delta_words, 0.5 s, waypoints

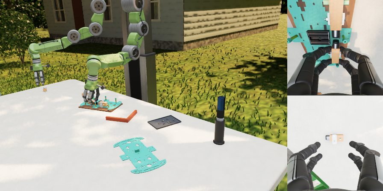R -818 476 1769, 3 99 -9, 31 -10 -94, 75, tips 18 -46 147, 18 45 147, -18 45 147, -18 -45 147. L -356 512 1395, -21 97 10, -44 0 -90, 14, tips 18 16 145, 18 -14 146, -18 -11 145, -18 12 146. Base. Camera 550, -2 33 94, 100 5 0

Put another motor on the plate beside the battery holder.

R open 1t500500500i500501500m500501500r500499500 L left 2 down 1 tipnear 1 ccw 3 tipright 3 close 14t500492497i500515494m500513494r500485494 B500500500
